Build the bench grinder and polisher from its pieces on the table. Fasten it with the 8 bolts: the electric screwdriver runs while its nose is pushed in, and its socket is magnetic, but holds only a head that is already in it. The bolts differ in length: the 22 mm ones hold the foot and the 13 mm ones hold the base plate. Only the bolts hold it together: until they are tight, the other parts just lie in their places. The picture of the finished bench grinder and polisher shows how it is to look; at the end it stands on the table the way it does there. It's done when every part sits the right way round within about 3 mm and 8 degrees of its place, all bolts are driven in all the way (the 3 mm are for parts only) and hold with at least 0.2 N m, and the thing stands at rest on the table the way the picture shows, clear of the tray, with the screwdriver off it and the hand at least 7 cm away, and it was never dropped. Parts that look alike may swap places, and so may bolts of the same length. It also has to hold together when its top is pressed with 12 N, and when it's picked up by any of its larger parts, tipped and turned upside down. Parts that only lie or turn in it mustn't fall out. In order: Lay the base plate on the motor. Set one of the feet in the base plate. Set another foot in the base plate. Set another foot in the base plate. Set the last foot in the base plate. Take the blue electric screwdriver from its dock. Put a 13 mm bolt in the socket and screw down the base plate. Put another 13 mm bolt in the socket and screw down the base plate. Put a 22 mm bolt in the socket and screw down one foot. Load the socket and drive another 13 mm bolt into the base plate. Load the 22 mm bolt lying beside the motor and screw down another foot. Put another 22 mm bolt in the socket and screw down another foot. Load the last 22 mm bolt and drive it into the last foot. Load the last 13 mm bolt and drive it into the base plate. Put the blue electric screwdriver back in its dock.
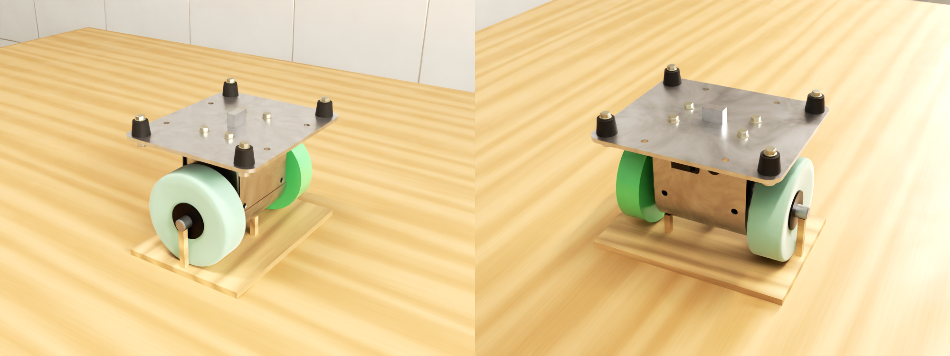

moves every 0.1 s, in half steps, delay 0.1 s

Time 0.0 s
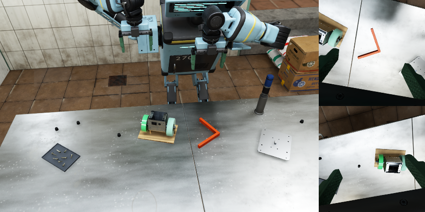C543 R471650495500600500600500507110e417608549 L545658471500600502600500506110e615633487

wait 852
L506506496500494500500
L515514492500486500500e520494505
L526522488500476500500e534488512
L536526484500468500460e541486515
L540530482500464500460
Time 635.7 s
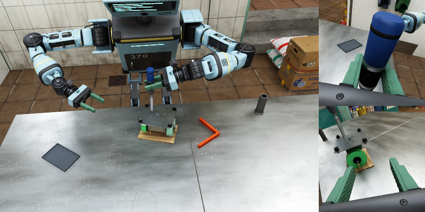C543 R425701462588522457456500410060e334666545 L479671460404525490490500599031e594668510

L500506500e501496503
Re500500500 L499504502
hold
L502504501
hold
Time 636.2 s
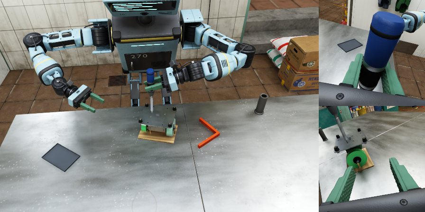C543 R425702462588522457456500410060e334666545 L479672460404525490490500599031e595669510

hold
hold
hold
hold
hold
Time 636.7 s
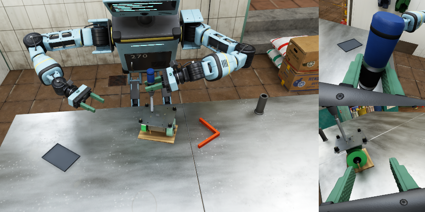C543 R425701462588522457456500410060e334666545 L479673460404525490490500599031e595669510

hold
hold
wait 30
L500502500
L498508499
L498510499
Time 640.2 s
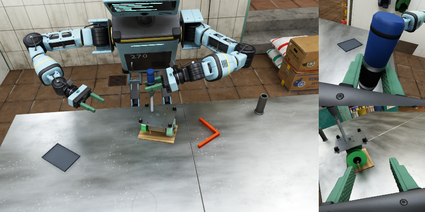C543 R425701462588522457456500410060e334666545 L479673460404525490490500599031e595669510

L500510500
L500510500
L500514500
hold
hold
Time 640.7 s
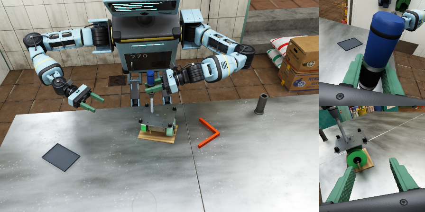C543 R425701462588522457456500410060e334666545 L479675460404525490490500599031e595670510

hold
L500510500
hold
hold
hold
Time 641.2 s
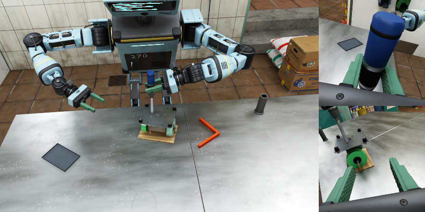C543 R425701462588522457456500410060e334666545 L479675460404525490490500599031e595671510

hold
hold
L498510499
hold
hold
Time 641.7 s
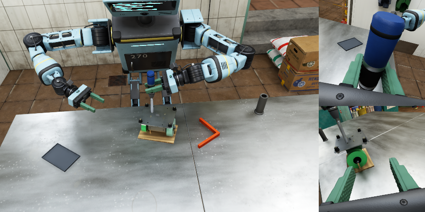C543 R425701462588522457456500410060e334666545 L479675460404525490490500599031e595671510

hold
hold
hold
hold
L500510500
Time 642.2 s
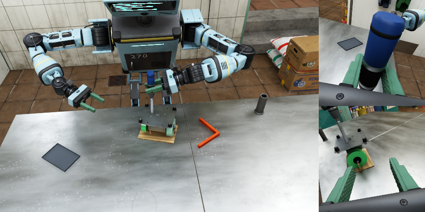C543 R425701462588522457456500410060e334666545 L479676460404525490490500599031e595671510

hold
hold
hold
L498510499
hold
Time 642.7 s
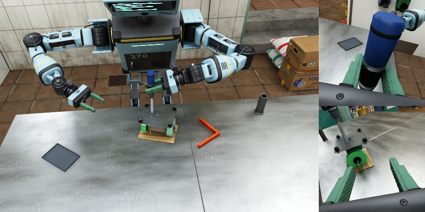C543 R425701462588522457456500410060e334666545 L479676460404525490490500599031e595671510

hold
hold
hold
hold
hold
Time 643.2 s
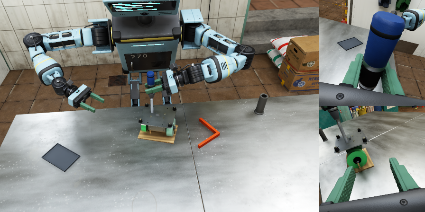C543 R425701462588522457456500410060e334666545 L479676460404525490490500599031e595671510

L500510500
hold
hold
hold
hold
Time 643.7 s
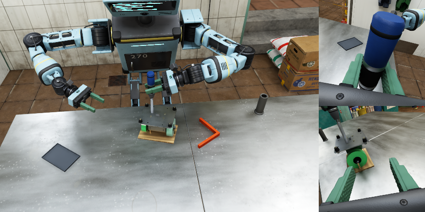C543 R425701462588522457456500410060e334666545 L479676460404525490490500599031e595671510

hold
hold
hold
hold
hold
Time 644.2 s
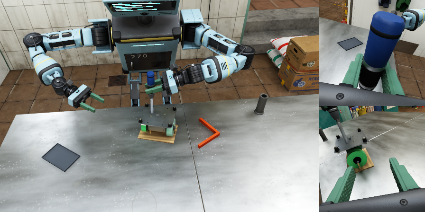C543 R425701462588522457456500410060e334666545 L479676460404525490490500599031e595671510

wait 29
L498506499
L498490499
L504470500
L533460505500494500500
L567458512500490500500e551470547
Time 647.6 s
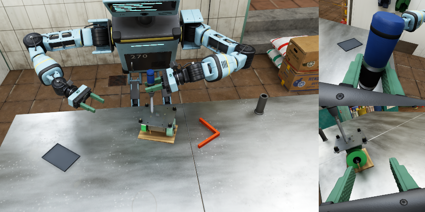C543 R425702462588522457456500410060e334666545 L480672460404525490490500599031e595670510

L594474516500490500500
L603490516500490500500
L606498515500490500500
L608500516502490501500
L609500519502488501500e550502586
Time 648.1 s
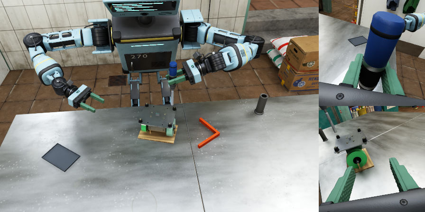C543 R425701462588522457456500410060e334666545 L506668464405525480479500598031e610667527

L609502519501488498500
L609502519501490498500
L607504518500490500500
L607504518500490500500e524492585
L608502516500490500500
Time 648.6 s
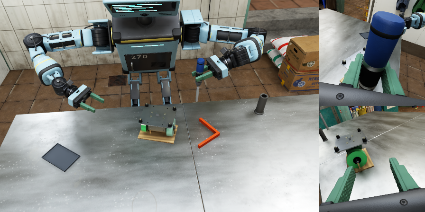C543 R425701462588522457456500410060e333667546 L535669469408525470469500595031e621668551

L608500514500488500500
L610504515501488498500
L609502517501490498500
L609502517502490501500
L608502516500488500500
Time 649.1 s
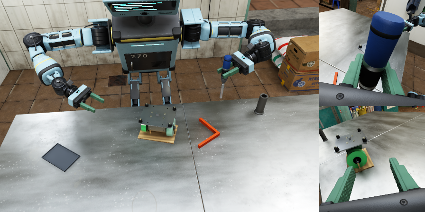C543 R425701462588522457456500410060e334666545 L564669474412526461459500591031e624666570

L608504516500488500500
L609502519501490498500
L607502518503490499500
L609502517500488500500
L609504517500488500500
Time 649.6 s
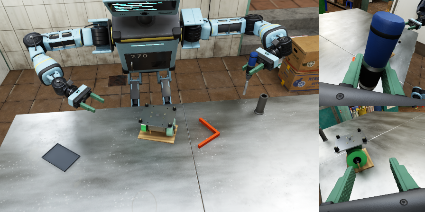C543 R425701462588522457456500410060e334666545 L593669479417526451450500586031e624663581

L603508516501488498500
L592512516501490498500
L568516511500492500500
L542520505
L517514502502498501500
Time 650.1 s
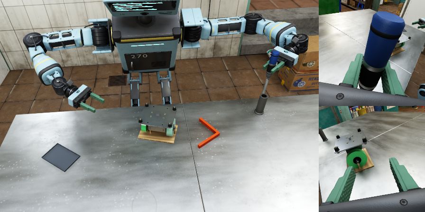C543 R425701462588522457456500410060e334666545 L618673483422526444442500581031e623663582

L504504500
hold
hold
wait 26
L500500500
L500514500
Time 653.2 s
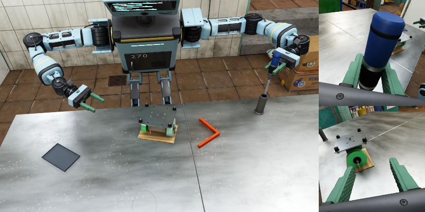C543 R425701462588522457456500410060e334666545 L618674483422526444441500581031e624663582

L501532498
L501552498
L498566499
L498574499
L500574500
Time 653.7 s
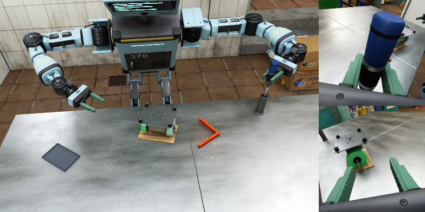C543 R425701462588522457456500410060e334666545 L618686483422526443441500581031e624664581

L502564501
L499550502
L499528502
L500510500
hold
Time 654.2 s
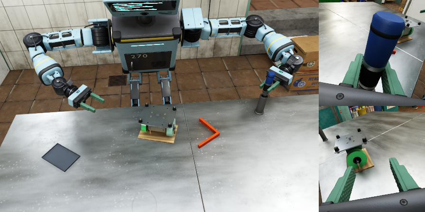C543 R425701462588522457456500410060e334666545 L618699483422526443441500581031e624665579

hold
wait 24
L499500502
L498502504
L498506504
L499508502
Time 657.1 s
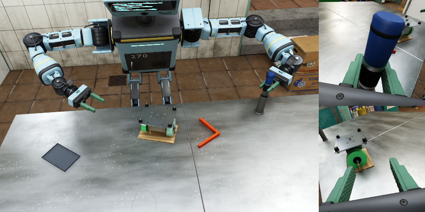C543 R425701462588522457456500410060e334666545 L618700483422526443441500581031e624665579

L500512500
L500512500
L500508500
hold
L500500500
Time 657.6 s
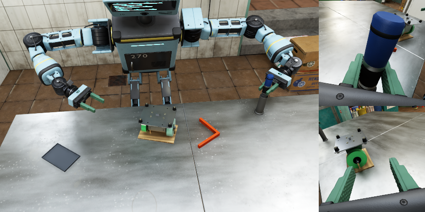C543 R425701462588522457456500410060e334666545 L618703483422527443441500581031e624666578

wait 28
L500500500500500500531
hold
hold
hold
hold
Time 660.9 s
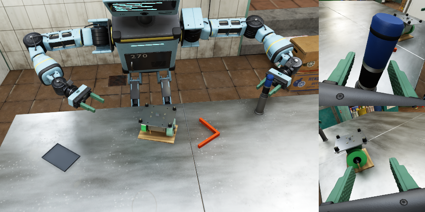C543 R425701462588522457456500410060e334666545 L618703483422526443441500581062e624666578

hold
L506498505
L517494515
L533488525
L546484533
L554482539
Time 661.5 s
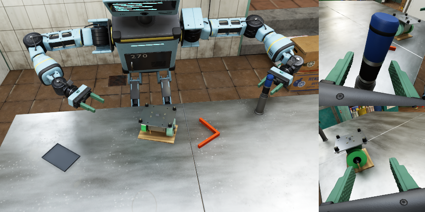C543 R425701462588522457456500410060e334666545 L622702486422527443441500581062e624665579

L554482539
L546484533
L535488524
L520494514
L508498506
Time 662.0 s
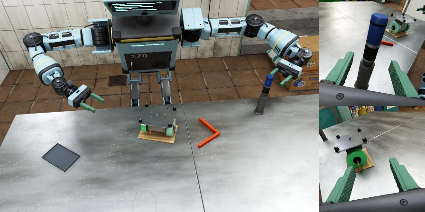C543 R425701462588522457456500410060e334666545 L635697495422527443441500581062e624665579

hold
hold
hold
hold
hold
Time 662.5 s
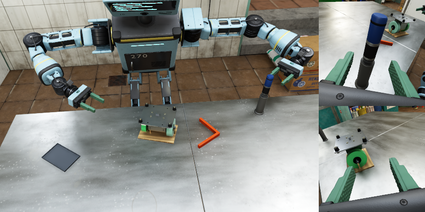C543 R425701462588522457456500410060e334666545 L636697496422527443441500581062e624665579

hold
hold
hold
hold
hold
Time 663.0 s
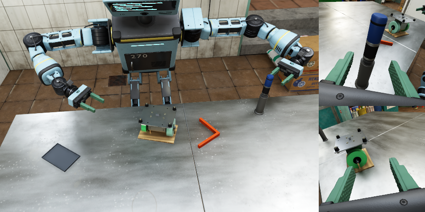C543 R425701462588522457456500410060e334666545 L636697496422527443441500581062e624665579

done
